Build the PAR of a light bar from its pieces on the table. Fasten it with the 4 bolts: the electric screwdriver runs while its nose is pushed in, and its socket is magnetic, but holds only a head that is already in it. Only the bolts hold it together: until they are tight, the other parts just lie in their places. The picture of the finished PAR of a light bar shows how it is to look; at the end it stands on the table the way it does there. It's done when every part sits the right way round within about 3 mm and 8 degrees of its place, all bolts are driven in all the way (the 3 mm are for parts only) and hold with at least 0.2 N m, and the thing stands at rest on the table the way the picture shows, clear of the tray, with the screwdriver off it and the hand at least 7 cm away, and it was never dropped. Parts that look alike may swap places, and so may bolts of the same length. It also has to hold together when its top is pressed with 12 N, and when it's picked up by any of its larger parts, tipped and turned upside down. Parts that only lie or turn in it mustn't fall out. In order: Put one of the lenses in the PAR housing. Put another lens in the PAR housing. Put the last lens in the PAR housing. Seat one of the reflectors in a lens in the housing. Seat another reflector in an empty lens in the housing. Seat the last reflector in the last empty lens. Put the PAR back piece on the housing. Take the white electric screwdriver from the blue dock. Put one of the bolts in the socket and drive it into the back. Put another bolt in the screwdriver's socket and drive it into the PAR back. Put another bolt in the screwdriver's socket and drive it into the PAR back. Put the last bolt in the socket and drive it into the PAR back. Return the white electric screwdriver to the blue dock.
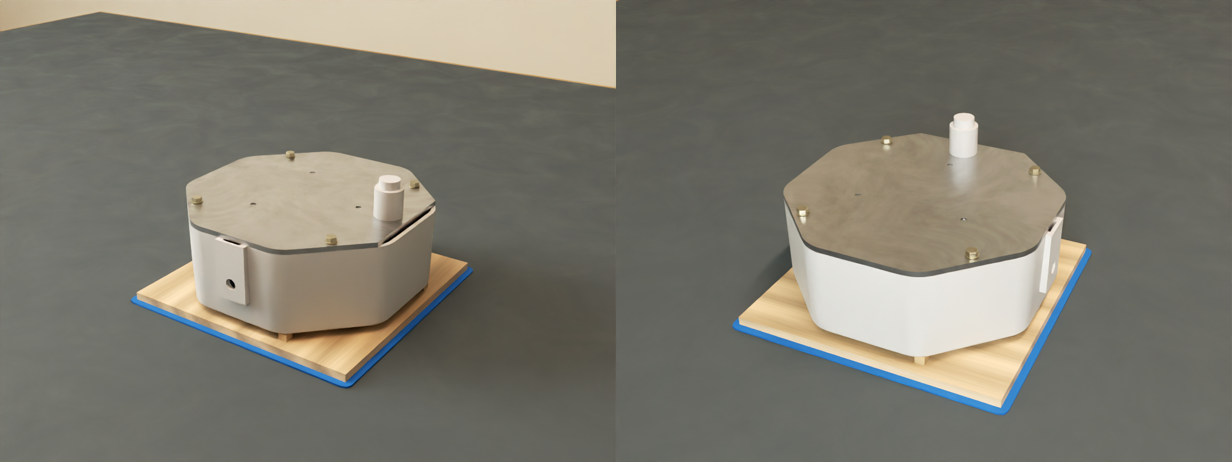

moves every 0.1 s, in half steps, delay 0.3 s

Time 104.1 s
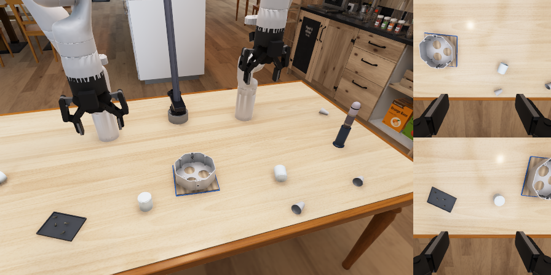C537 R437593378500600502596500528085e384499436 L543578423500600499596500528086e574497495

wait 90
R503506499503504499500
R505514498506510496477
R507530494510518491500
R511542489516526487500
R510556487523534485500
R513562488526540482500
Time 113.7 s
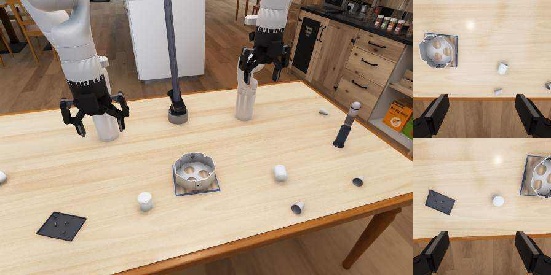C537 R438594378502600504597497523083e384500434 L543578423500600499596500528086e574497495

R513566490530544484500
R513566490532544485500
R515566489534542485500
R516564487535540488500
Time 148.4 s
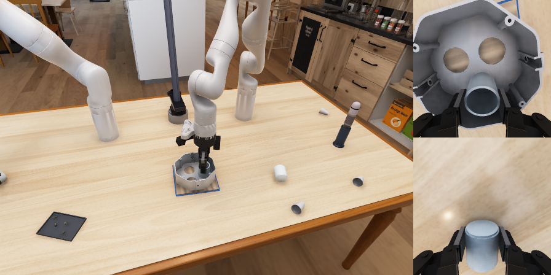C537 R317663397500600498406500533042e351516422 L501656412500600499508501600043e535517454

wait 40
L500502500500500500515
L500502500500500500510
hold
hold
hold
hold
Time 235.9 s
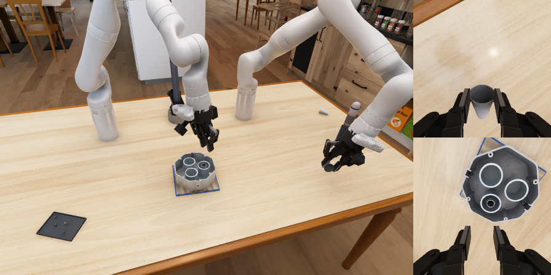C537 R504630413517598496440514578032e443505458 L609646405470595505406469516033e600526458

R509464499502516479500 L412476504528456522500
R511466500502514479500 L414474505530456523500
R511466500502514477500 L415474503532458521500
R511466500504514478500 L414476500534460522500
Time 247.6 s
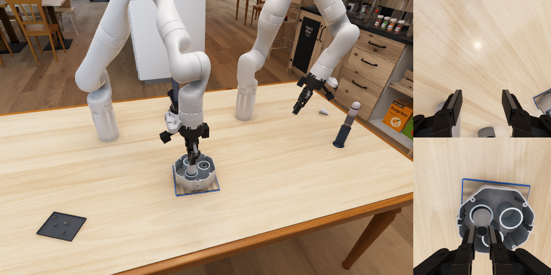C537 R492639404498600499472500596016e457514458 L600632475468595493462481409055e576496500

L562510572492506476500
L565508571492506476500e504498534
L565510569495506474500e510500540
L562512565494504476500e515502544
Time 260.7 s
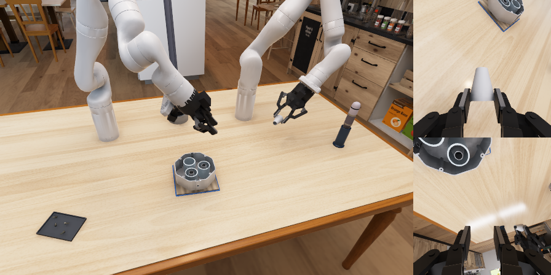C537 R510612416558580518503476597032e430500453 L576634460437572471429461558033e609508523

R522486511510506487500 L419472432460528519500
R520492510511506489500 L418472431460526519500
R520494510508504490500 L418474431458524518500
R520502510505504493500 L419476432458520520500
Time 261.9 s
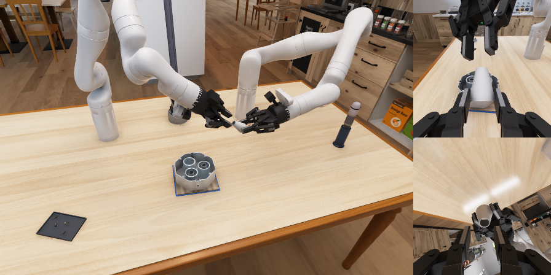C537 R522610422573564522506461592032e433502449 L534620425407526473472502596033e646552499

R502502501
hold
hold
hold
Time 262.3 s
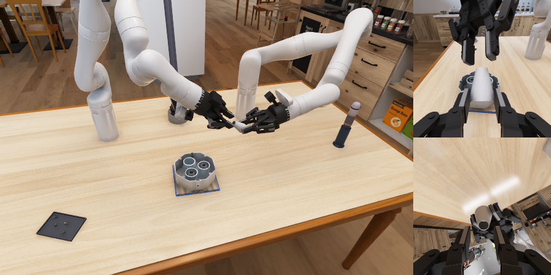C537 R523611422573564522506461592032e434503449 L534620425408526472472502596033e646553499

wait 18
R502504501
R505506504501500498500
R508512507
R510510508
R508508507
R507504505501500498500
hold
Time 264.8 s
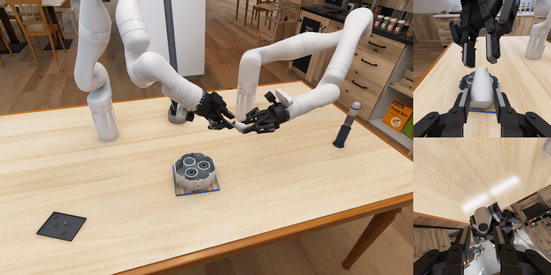C537 R524612423574564522506461592032e435503448 L534620425408526472472502596033e646553499

hold
hold
R500500500500500500481
hold
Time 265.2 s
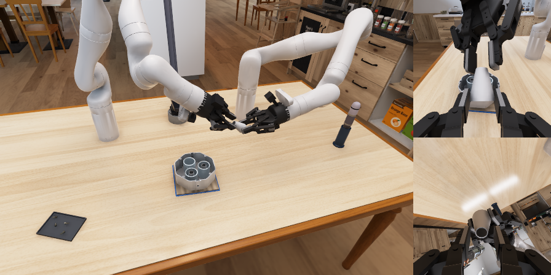C537 R526613424574563523506461592032e437504448 L534620425408526472472502596033e646553499

R500500500
hold
hold
hold
R500500500500500500495
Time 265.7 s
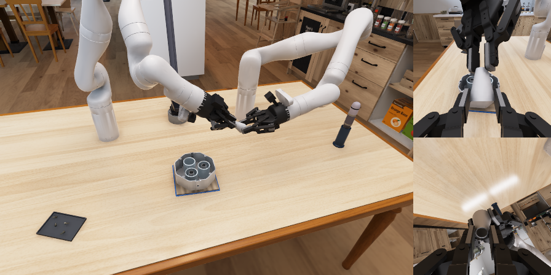C537 R526613424574563523506461592017e437504448 L534620425408526472472502596033e646553499

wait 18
L498500499500500500519
hold
hold
L500500500
hold
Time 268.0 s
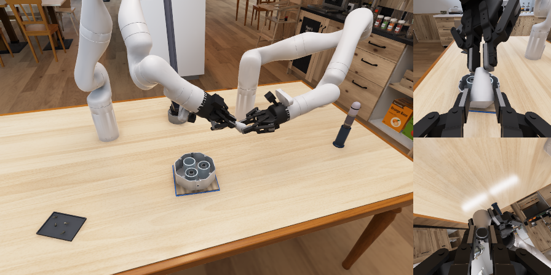C537 R526613424574563523506460592017e437504448 L534620425408526472472502596033e646553499

hold
R496498499 L502500501
R491492496 L506498502
R481486495499500502500 L514496503
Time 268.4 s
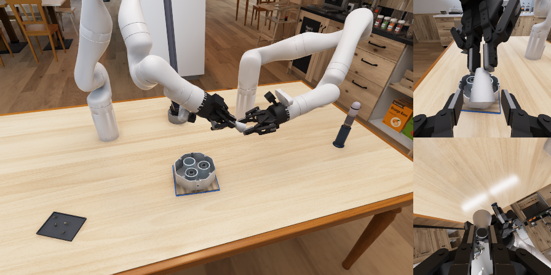C537 R526613424574563523505460592017e437504448 L534620425408526472472502596052e646553499

R467486491495498507500 L528494507e495484517
R454496491492496516500 L537492510
R446516489485492528500e495490541 L542490512
R445532491479488537500e517496554 L539490511
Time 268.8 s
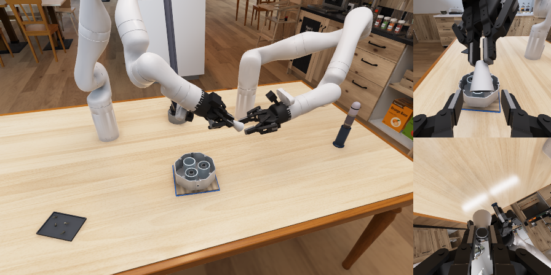C537 R523611423574564522506461592017e435503448 L536620426408526472472502596052e646552500

R447538492476484540500e530504559 L529492507
R447540492477484542500e540510561 L518494503
R445544493477484547500e548516558
R444546495477484547500 L502498501
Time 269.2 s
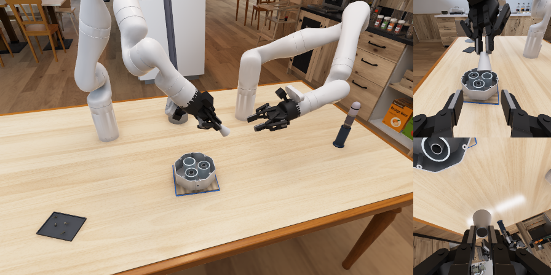C537 R512615421558579518506473596017e433501455 L544618428408526472472502596052e645548506

R444546495479482548500
R446548496479482548500 L500500500
R453548494483482543500
R459548495486486535500
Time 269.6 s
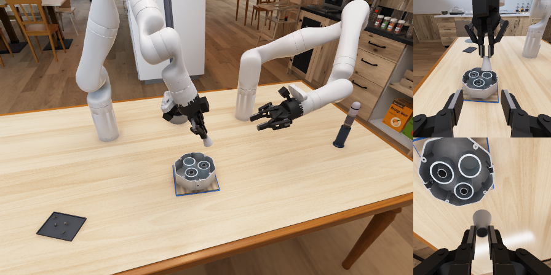C537 R500624420530595510500490599017e441503466 L546617429408526472472502596052e645547508

R470546495492492525500
R482544497496494516500
R493532497
R497520497
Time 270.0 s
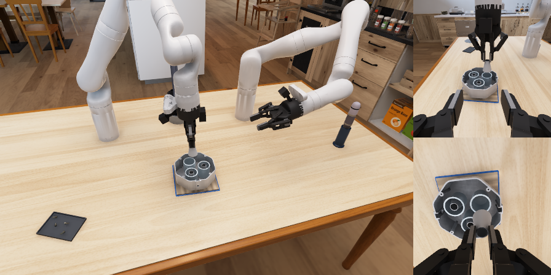C537 R490634419502600501491499600017e452509472 L546617429408526472472502596052e644547507

R498508499
R500504500
hold
hold
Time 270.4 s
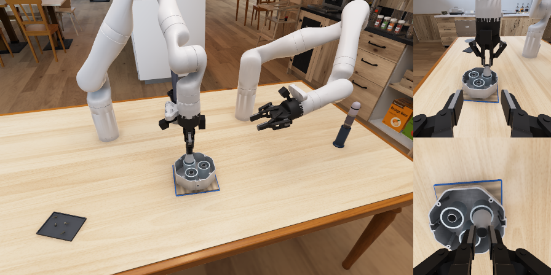C537 R489640418497600500489500599017e457513472 L546617429408526472472502596052e645547507

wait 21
R500506500
R500514500
R498528499
R498538499e520516497
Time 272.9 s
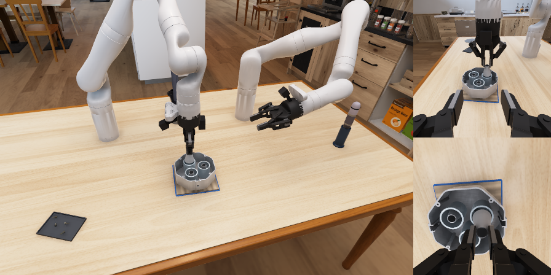C537 R489640418498600500489500599017e458513472 L546617429408526472472502596052e645547507

R497542501
R500536500
R500526500
R500514500
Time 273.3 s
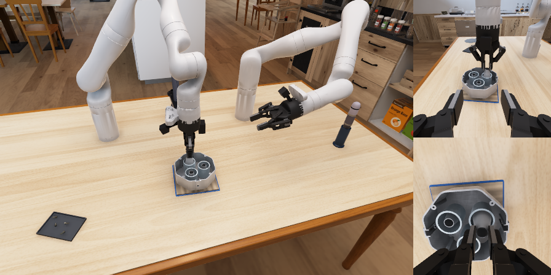C537 R489645418497600500489500599017e461516471 L546617429408526472472502596052e645547507

R500506500
hold
hold
hold
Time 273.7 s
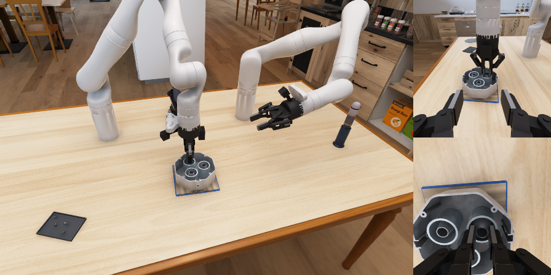C537 R489651418498600500489500599017e464518470 L546617429408526472472502596052e644547507

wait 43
R500500500500500500514
R500500500500500500510
hold
hold
hold
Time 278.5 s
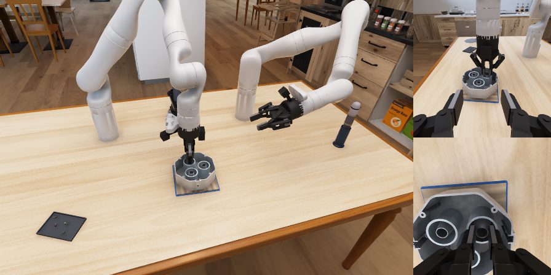C537 R489651418498600500489500599018e464518470 L546617429408526472472502596052e645547507

R500494500
R500486500
R501474498
R497462497
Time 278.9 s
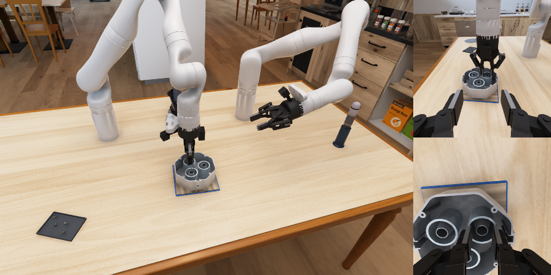C537 R489651418498600500489500599027e464518470 L546617429408526472472502596052e645547507

R485454488501498498500
R467454474500496500500
R443466460500496500500
R428480452500492500500
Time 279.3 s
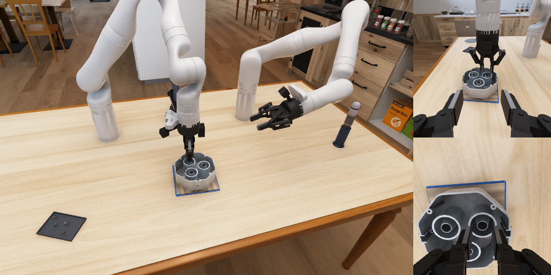C537 R489646418498600500489500599027e461516471 L546617429408526472472502596052e645547507

R414492440500492500500
R410494434502490501500
R403498434502490501500
R402500438500490500500
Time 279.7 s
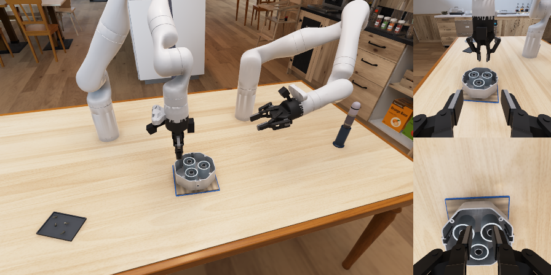C537 R478639411498600500485500599027e453510467 L546617429408526472472502596052e645547507

R402504442499490502500e477496450
R408504440499490502500
R406504439500490500500
R399502434500490500500
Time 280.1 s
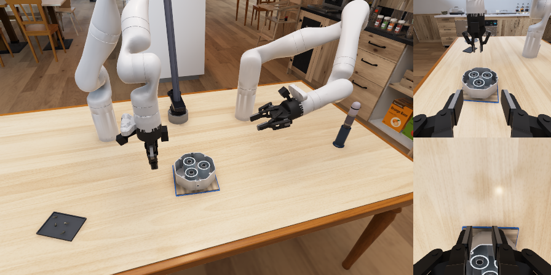C537 R459638397498600500478499598027e446507454 L546617429408526472472502596052e645547508

R398498436500490500500
R402500442499490502500
R405500447499490502500
R403498451499492502500
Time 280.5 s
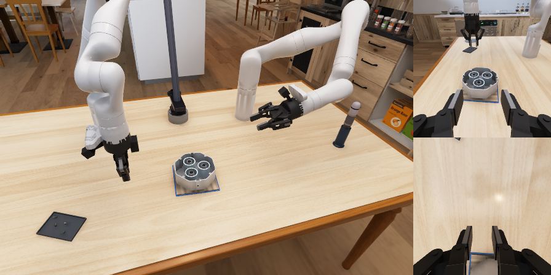C537 R438639384498600500471499596027e440507442 L546617429408526472472502596052e644547508

R402496453500492500500
R405498458500490500509
R400502459500490500500e460514448
R395506461500490500500
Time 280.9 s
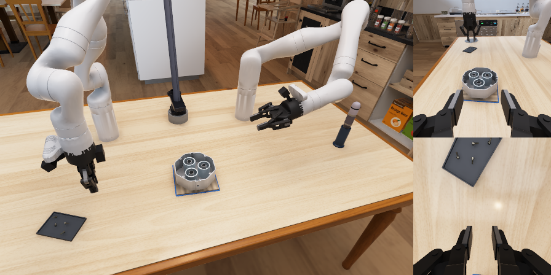C537 R418639373497600500464499593027e432509430 L546617429408526472472502596052e644547508

R392508464500490500500
R391506466500490500500
R390506469500490500500
R386506472500490500500
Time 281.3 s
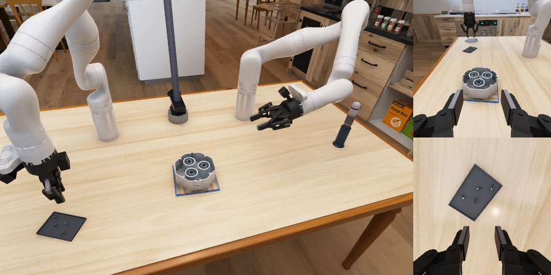C537 R397639364498600501457498590036e424511419 L546617429408526472472502596052e644547508

R387508475500490500500
R390510474500490500500
R388508478499492502500
R390506480500490500500
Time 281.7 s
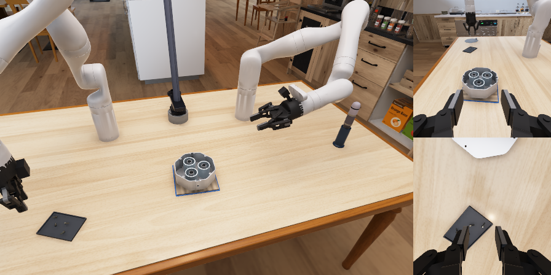C537 R374640358498600501450498587036e411515409 L546617429408526472472502596052e645547508

R388506479500490500500e432532465
R388508478500492500500
R407516479498492499500
R425522483498494499500
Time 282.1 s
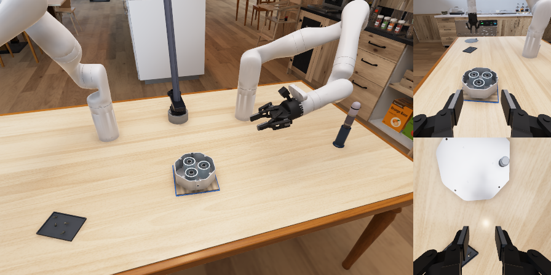C537 R351642353497600502444497583036e397520400 L546617429408526472472502596052e645547508

R454534491500496500500
R474542494499498502500
R490540498
R495530502
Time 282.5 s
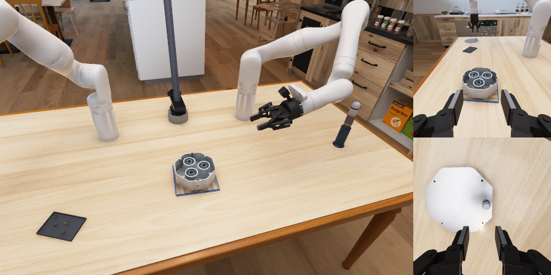C537 R331645349498600502439497580036e383528394 L546617429408526472472502596052e645547508

R499514502
hold
hold
R501498498
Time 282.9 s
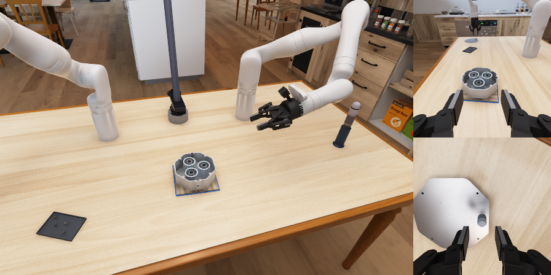C537 R327652348497600501439497579036e379532391 L546617428408526472472502596052e644547507

hold
hold
hold
hold
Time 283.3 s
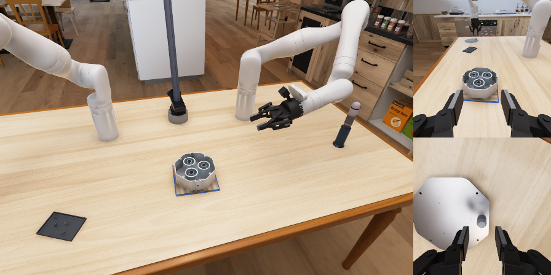C537 R327653349497600501439497579036e380532391 L546617429408526472472502596052e645547507

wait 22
R500502500
R500508500
R500516500
R502526501
R502530501
R501530503
R499528502
R499522502
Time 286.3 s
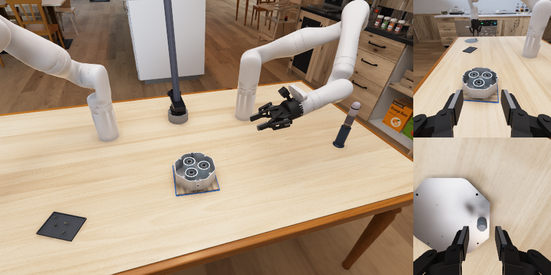C537 R327656349497600501439497579036e379534390 L546617429408526472472502596052e645547507

R500514500
hold
hold
R500500500500500500464
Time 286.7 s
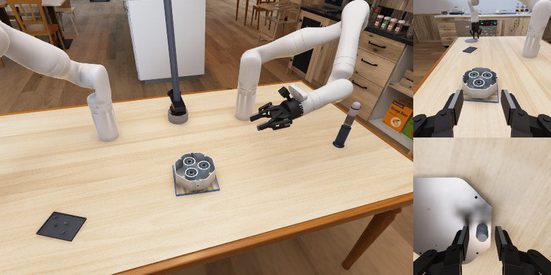C537 R327662349497600501439497579036e378537388 L546617429408526472472502596052e645547507

hold
hold
hold
hold
hold
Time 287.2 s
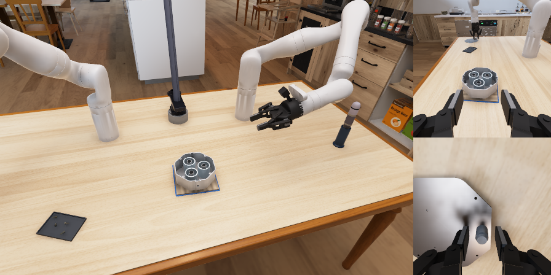C537 R327663349497600501439497579036e378537388 L546617429408526472472502596052e645547507

hold
hold
hold
hold
hold
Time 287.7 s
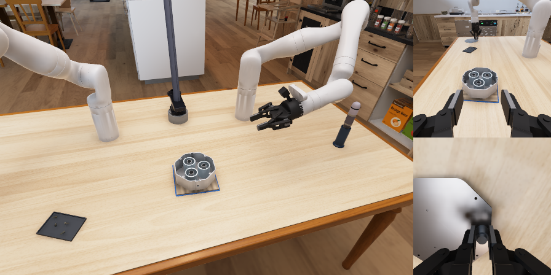C537 R327663349497600501439497579015e378537388 L546617429408526472472502596052e645547507

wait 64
R500496500 L504500501
R500490500 L513498505498500495500
R504478501500498500500 L531496510497502486504
R512462503 L555490518496504477500
R527456508500494500500 L578488524497506471500
R549460517500490500500 L594484533495508464500
R571470528501486498500 L603482538495510459500
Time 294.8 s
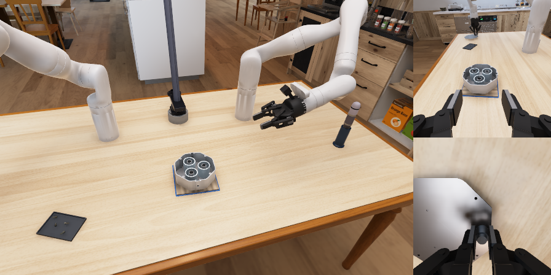C537 R328660349497600501438497579015e379536388 L550617430409532473473505596056e643544510

R587480534499482497500e557454535 L608482538495512457500
R599486539501480498500 L607484534495512457500
R605488539500478500500 L606484531495514457500
R606486537500478500500 L605486533497516458500e446454507
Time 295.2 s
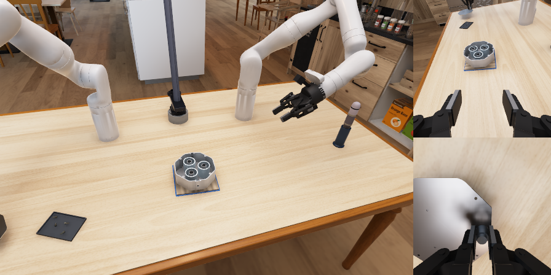C537 R339653354497600501432497573015e385527394 L570614437419553475481515597056e631527519

R604486541501478498500 L607488534499516459500
R605490544501478498500 L612490533502516458500
R605490544501480498500 L616486533502518458500
R605488544501480498500 L616482533504520458500
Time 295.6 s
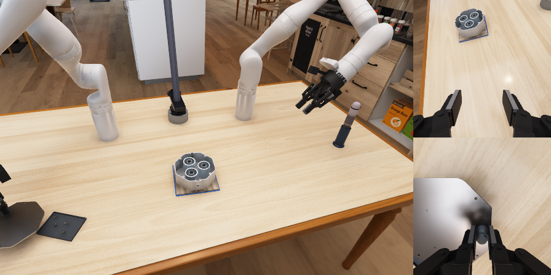C537 R360650361497600500422498562015e398518403 L592611444436574480496522597056e619515524

R603484543500478500500 L615482537504520458500
R602482542498478499500 L609482539505520459500
R602484540501478498500 L611480541505518459500
R602486540501480498500 L608480536506518462500
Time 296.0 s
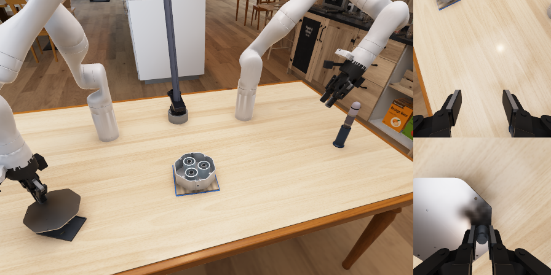C537 R382648371498600500413498550015e408511414 L616608451459590487514520597056e612510525

R606488537501478498500 L601488533508518464500
R606488537501478498500 L585500525508516469500
R603486538501478498500 L566516517508514475500
R602486542501480498500 L548530510505510481500
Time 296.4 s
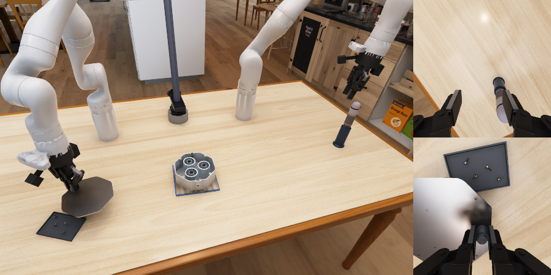C537 R403645379498600499407499536015e416505426 L638604460483598494531511594056e607507525

R606486542499478497500 L528542507503506488500
R608486543501478498500 L511544504
R609484541501478498500e535498542 L502536501
R607486540500478500500 L500522500501500498500
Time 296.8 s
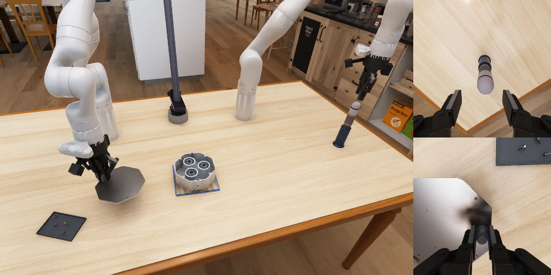C537 R425642387499600499402499521015e422503436 L651608463498600499540501592056e607507524

R604490541498480499500 L498510499
R600490541499480497500 L498504499
R602488540501478498500
R601486538501478498500
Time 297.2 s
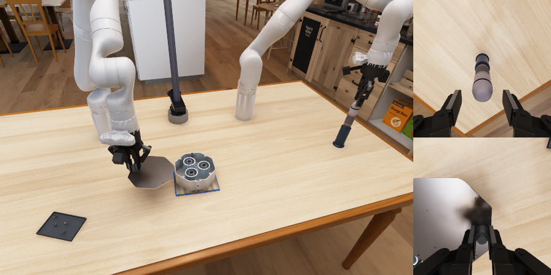C537 R447640395499600499400500505015e429502444 L652615464500600500540500592056e609508524

R594494535501482498500
R579504529499484497500
R561516524501488498500
R540524518501492498500
